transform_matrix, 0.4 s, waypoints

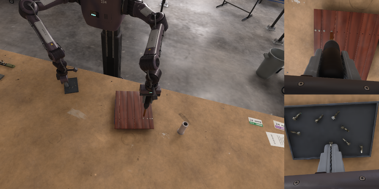R 465 -156 15, 0 1 -100, 85 53 0, 1. L 599 451 234, 0 0 -100, 26 -96 0, 33. Base. Camera 1228 452 1038, -64 -4 -77, -21 97 12
right matrix: -0.526 0.850 -0.003 0.465 0.850 0.526 0.007 -0.156 0.008 0.001 -1.000 0.015; gripper: 0.001
left matrix: 0.965 0.264 0.001 0.599 0.264 -0.965 0.001 0.451 0.001 -0.001 -1.000 0.234; gripper: 0.033
base: 0.000 0.000 0.000

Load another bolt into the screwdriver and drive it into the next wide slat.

right matrix: -0.527 0.850 -0.003 0.464 0.850 0.527 0.008 -0.156 0.009 0.002 -1.000 0.014; gripper: 0.000
left matrix: 0.965 0.264 0.001 0.599 0.264 -0.965 0.001 0.451 0.001 -0.001 -1.000 0.235; gripper: 0.001
